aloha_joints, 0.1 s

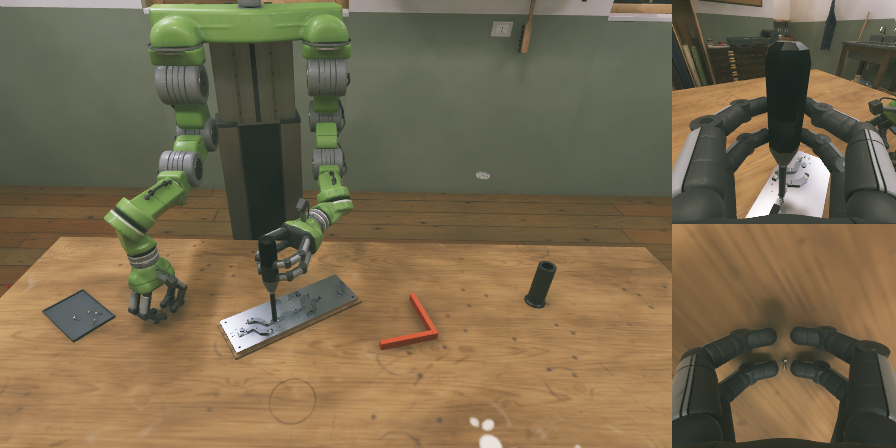R joints 14 -16 83 35 48 -123 75, 516 -285 0, 8 7 -99, 70 -71 0, 11, tips 18 -14 131, 18 14 131, -18 14 131, -18 -14 131. L joints -9 -29 69 65 76 -48 42, 611 -35 173, 70 -70 -11, -71 -71 0, 27, tips 18 22 147, 18 -21 145, -18 -20 144, -18 22 147. Torso joints 587. Base. Camera 1292 -64 717, -81 20 -55, 23 97 1
[-0.153, -0.514, 1.206, 1.129, 1.319, -0.839, 0.737, 0.21, 0.018, 0.022, 0.147, 0.018, -0.021, 0.145, -0.018, -0.020, 0.144, -0.018, 0.022, 0.147, 0.246, -0.274, 1.446, 0.619, 0.834, -2.154, 1.307, 0.09, 0.018, -0.014, 0.131, 0.018, 0.014, 0.131, -0.018, 0.014, 0.131, -0.018, -0.014, 0.131, 0.587, 0.000, 0.000, 0.000]

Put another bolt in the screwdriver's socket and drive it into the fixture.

[-0.153, -0.512, 1.200, 1.124, 1.322, -0.841, 0.733, 0.09, 0.018, -0.009, 0.131, 0.018, 0.020, 0.122, -0.018, 0.019, 0.123, -0.018, -0.022, 0.121, 0.246, -0.272, 1.445, 0.617, 0.834, -2.155, 1.307, 0.09, 0.018, -0.013, 0.130, 0.018, 0.013, 0.131, -0.018, 0.014, 0.131, -0.018, -0.014, 0.131, 0.587, 0.000, 0.000, 0.000]
